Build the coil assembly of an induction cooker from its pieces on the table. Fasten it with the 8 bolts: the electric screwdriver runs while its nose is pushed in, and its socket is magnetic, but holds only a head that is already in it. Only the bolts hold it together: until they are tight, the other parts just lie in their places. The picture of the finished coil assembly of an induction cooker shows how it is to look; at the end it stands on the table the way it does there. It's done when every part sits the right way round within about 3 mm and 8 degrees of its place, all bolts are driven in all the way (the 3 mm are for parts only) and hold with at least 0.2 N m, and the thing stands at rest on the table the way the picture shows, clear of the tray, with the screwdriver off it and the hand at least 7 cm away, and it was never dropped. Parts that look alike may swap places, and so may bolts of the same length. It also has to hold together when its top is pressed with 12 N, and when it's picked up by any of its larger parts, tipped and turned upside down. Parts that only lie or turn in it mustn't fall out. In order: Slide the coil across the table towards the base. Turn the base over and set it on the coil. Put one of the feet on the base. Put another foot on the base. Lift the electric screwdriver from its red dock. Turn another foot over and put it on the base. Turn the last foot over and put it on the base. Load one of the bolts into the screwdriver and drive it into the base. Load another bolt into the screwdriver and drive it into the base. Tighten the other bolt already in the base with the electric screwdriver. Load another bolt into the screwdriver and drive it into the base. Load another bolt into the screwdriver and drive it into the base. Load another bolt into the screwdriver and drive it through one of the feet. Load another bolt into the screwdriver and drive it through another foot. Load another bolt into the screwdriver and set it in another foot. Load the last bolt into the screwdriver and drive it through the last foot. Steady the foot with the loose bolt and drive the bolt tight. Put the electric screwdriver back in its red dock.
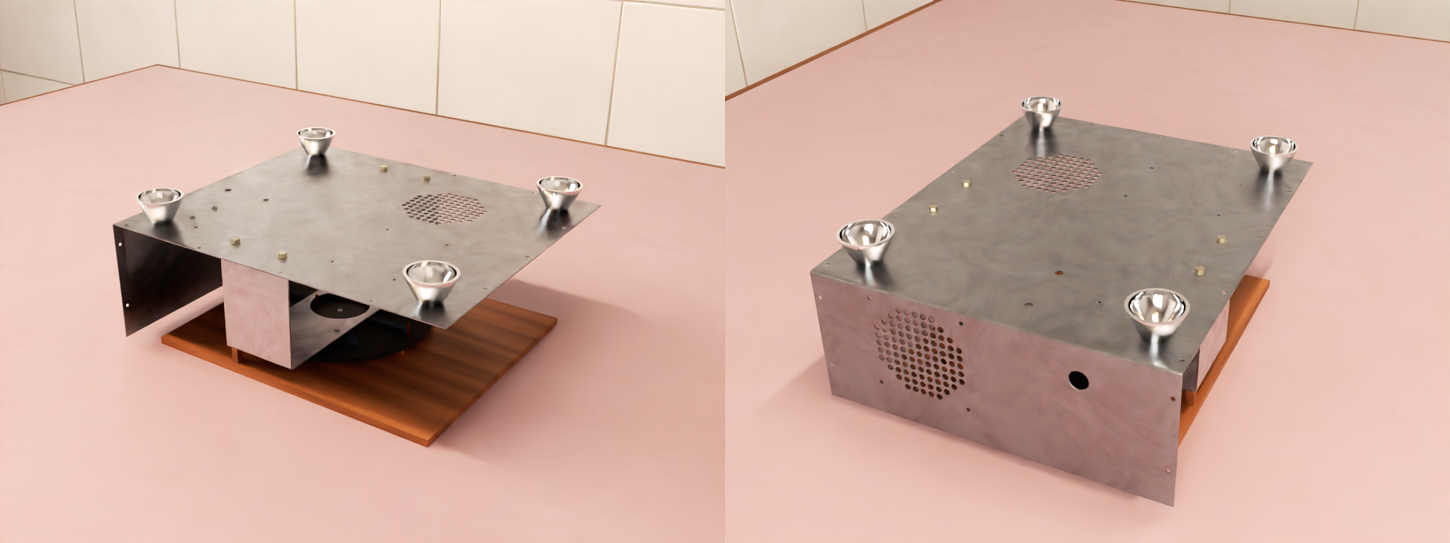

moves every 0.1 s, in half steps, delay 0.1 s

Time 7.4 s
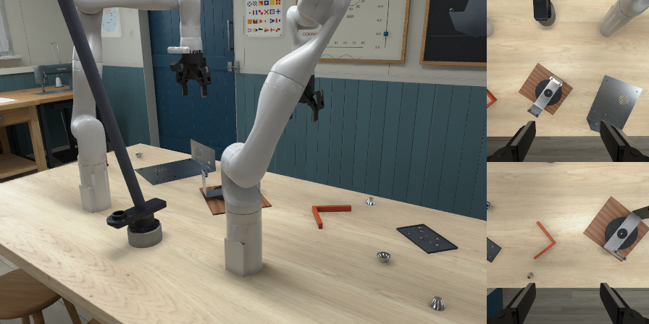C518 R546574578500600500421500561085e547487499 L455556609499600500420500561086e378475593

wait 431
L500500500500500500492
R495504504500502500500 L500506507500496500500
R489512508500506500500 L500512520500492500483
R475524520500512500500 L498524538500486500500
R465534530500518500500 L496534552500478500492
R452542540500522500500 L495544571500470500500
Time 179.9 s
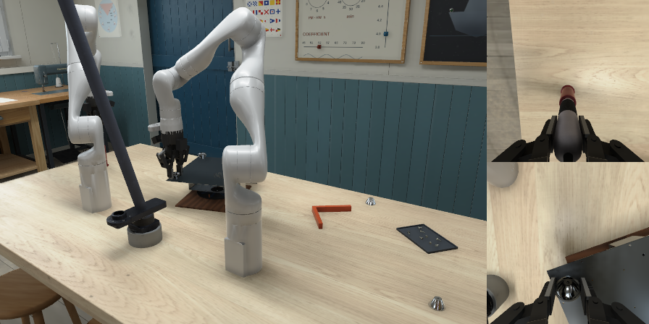C518 R438619581500600500561500579034e502501553 L332607700500600500579500439031e355488635

R500502500502500499514
R500500500
hold
hold
hold
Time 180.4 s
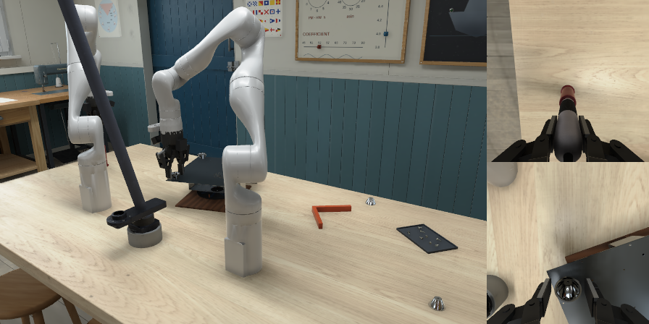C518 R438619581500600500561500579048e501501553 L332607700500600500579500439031e355488635

hold
R500494500
R498488501e508502501
R500476503
R506470501500502500503
R516464498500506500503
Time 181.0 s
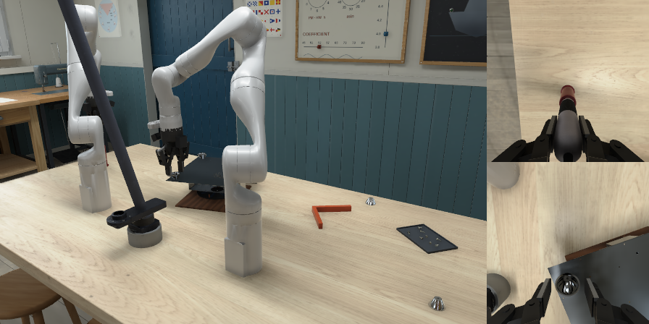C518 R439614581500600501562499579048e503500552 L332607700500600500579500439031e355488635

R532466496500514500497
R558470498503526500500
R578476498506536501496
R598482498506542501500
R605486498506546501500
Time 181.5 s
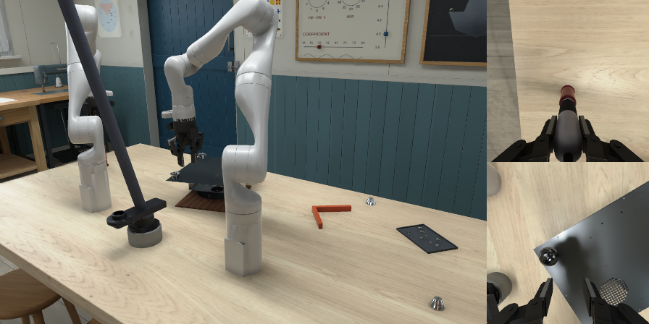C518 R455607580500600504580497561043e513490538 L332607700500600500579500439031e355488635

R608492498506548501500
R606494497507546503497
R610498494507546503500
R610500494505546504500e529478432
R610502494506548505500
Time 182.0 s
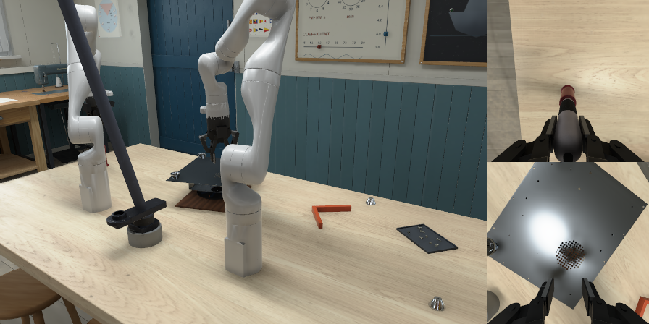C518 R488606579501599510599497516040e521482518 L332607700500600500579500439031e355488635

R611502496508548504497
R608506498508546504500
R607510501506546505500
R607512501506546505500
R608514498507546507497
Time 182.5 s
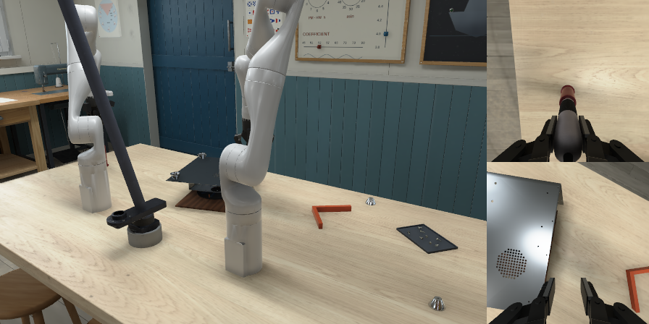C518 R514608579502599516597502477037e525480506 L332607700500600500579500439031e355488635

R607516501507546507500e531506482
R607518501507546507500
R607520501507546507500
R606522500509546509500
R606524497509546509500
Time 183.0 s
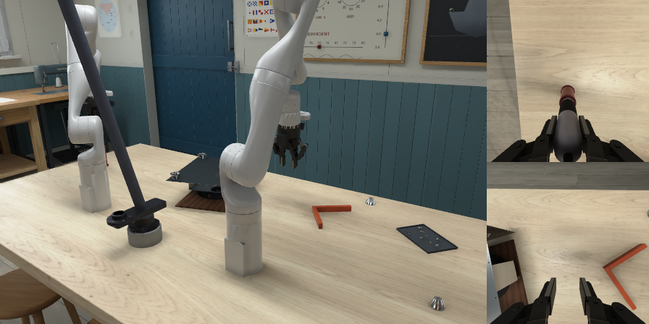C518 R542613579502598522578512439034e535482503 L332607700500600500579500439031e355488635

R606526497509544509503
R605528498507544510503
R604532496507544510503
R602536498508542511496
R600538499508542511500e566538496
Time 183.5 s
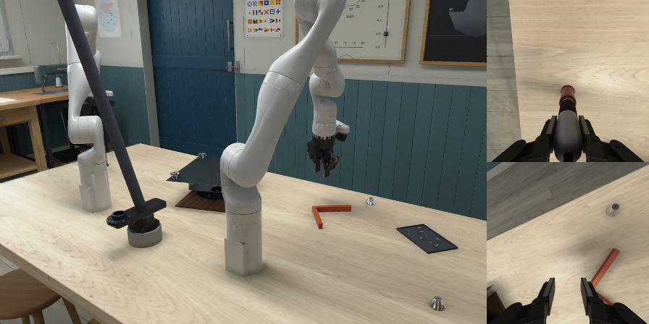C518 R573622578503596528542524413037e549489503 L332607700500600500579500439031e355488635

R598538498508542511500
R595540498508542511500
R594540496508542511500
R592540495508540511500
R585538498507536510500
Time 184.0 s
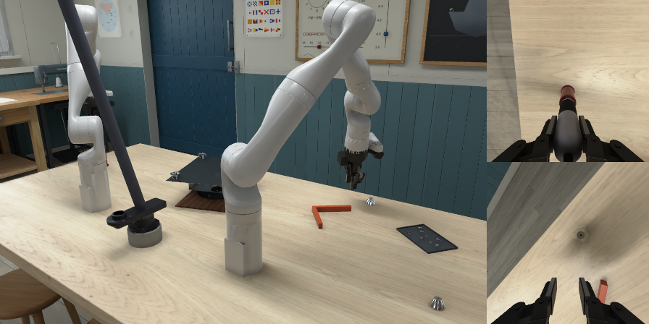C518 R598633577504594534504533406032e566500502 L332607700500600500579500439031e355488635

R574536496507532510500
R552526500505522506500
R536516496502514503500
R514506502
hold
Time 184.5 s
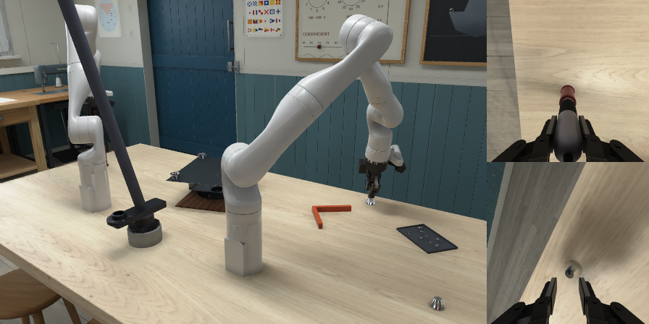C518 R609638576504593536488536407032e574508502 L332607700500600500579500439031e355488635

hold
hold
hold
hold
hold
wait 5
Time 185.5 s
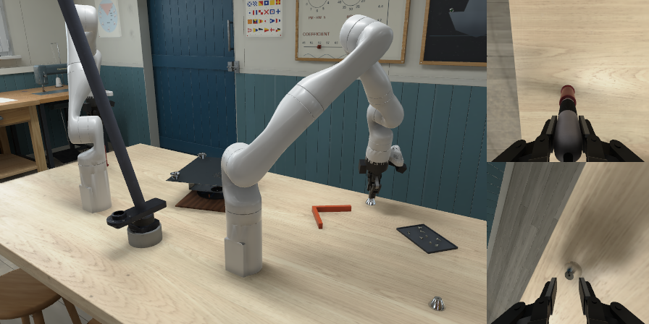C518 R609638576505593536488536407032e573508502 L332607700500600500579500439031e355488635

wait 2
R500502500
R501508502
R503514500
R503522500
R503526500
R500528500
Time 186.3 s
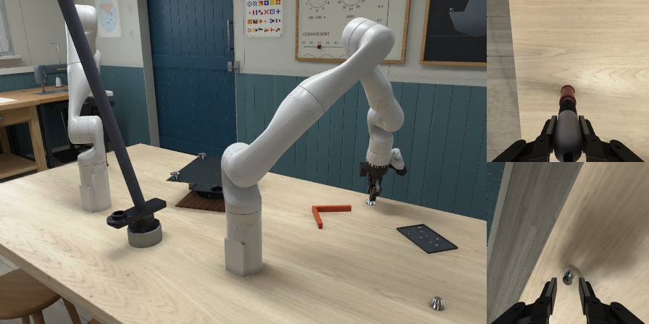C518 R609643576504593536488536407032e576510503 L332607700500600500579500439031e355488635

R500520500
R501510502
R500508500500500500489
R500512500
R499516498
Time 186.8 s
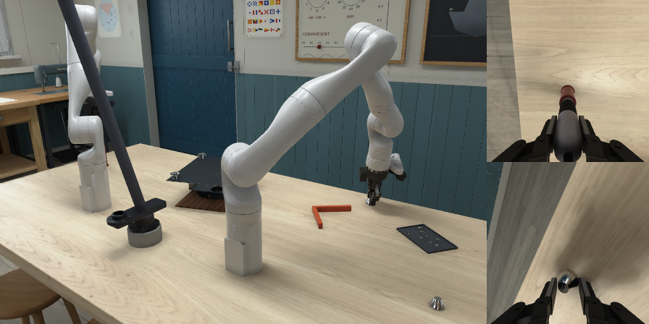C518 R609645576505593536488536407031e577512504 L332607700500600500579500439031e355488635

R500518500
R499520498501502502500
R498518497510500500500
R498518494520500498500
R497518492528500497490
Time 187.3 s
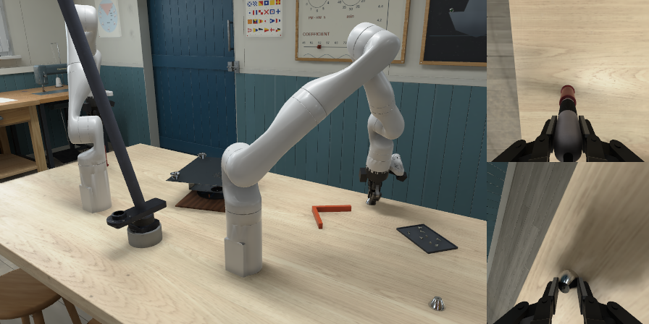C518 R609645576506590543489543411027e579513497 L332607700500600500579500439031e355488635

R497518492529500499500
R497516492527500500500
R497516492524500500500
R496516491520500500500
R497514490517500500500
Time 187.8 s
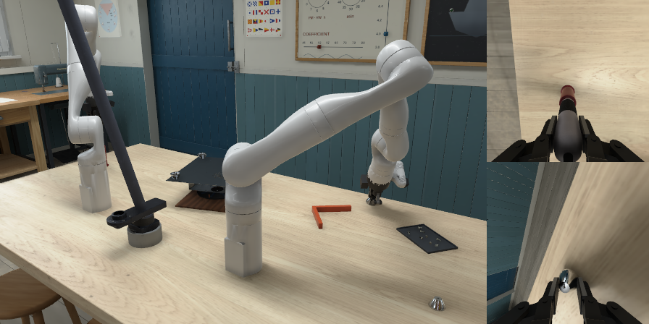C518 R609644575509577564491564424025e588526471 L332607700500600500579500439031e355488635

R496516488513500501500
R496514488508500501500
R497514485
R497516485
R495516484
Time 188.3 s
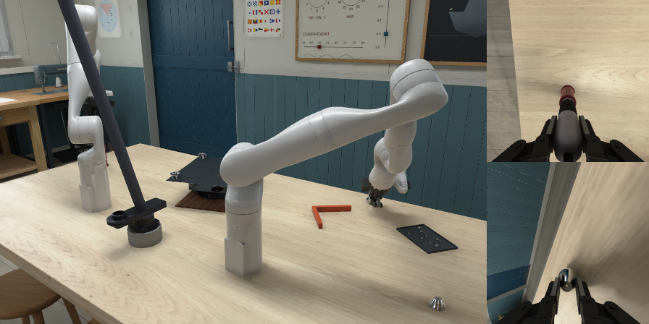C518 R609643573509571570492571430021e590533460 L332607700500600500579500439031e355488635

R496518481
R495520479497500502514
R495522479497500502503
R495522479
R497510485
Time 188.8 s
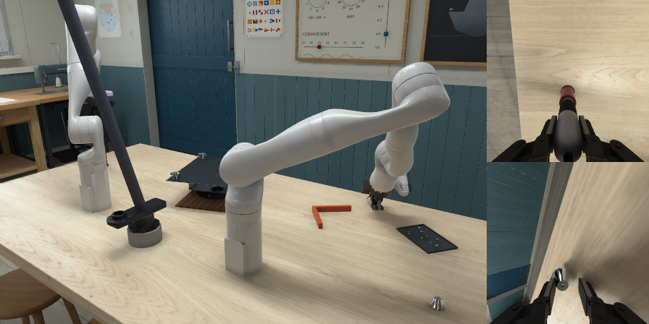C518 R609642570509570571492572431023e590534456 L332607700500600500579500439031e355488635

R493514480
R493506487
R496502491
R497502490
R499500486
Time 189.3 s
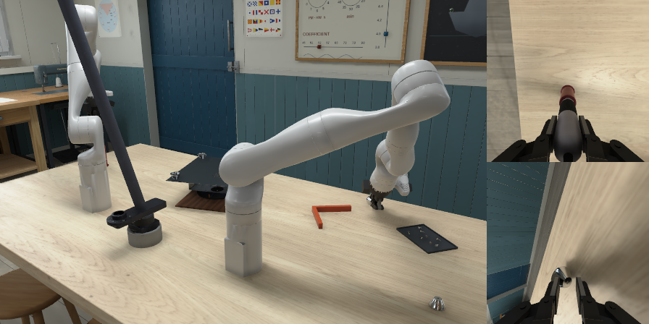C518 R608643567509571570491570429023e588533455 L332607700500600500579500439031e355488635

R499500486
R501498487
R497498490
R500498493
hold
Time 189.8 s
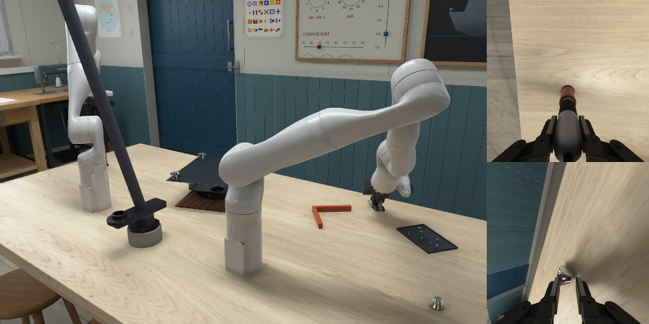C518 R608642564509572569491570429023e587532452 L332607700500600500579500439031e355488635

hold
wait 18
R499498498500500500506
R499496498
R500488497499500498514
R500476497
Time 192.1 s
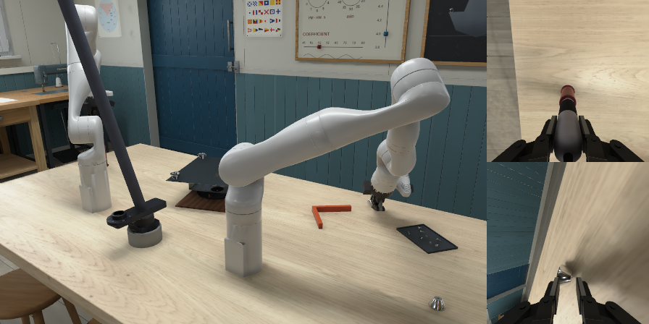C518 R608641563509572569491570429038e587531452 L332607700500600500579500439031e355488635

R500468497495494496500
R502470499490486490503
R502474506483476483506
R501484509474464474500
R502490513469454471504e481446586
